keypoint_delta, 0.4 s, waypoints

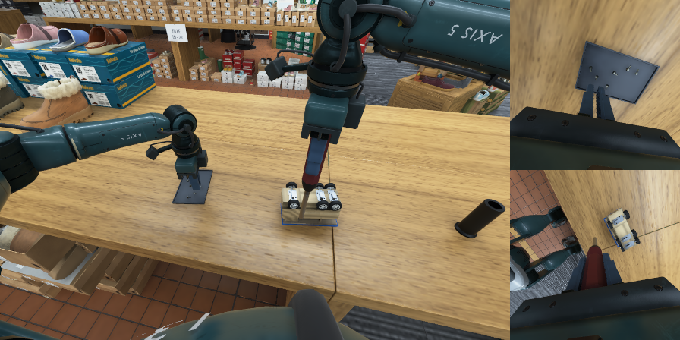R 101 231 280, 0 100 -1, 35 1 94, 29. L -174 458 446, 0 100 0, -4 0 100, 7. Base. Head 13 42. Camera 506, 0 67 74, 100 0 0

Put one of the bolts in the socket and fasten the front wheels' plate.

R500499500510501527490500473 L498535499501500505501500496 B500500500 E500500
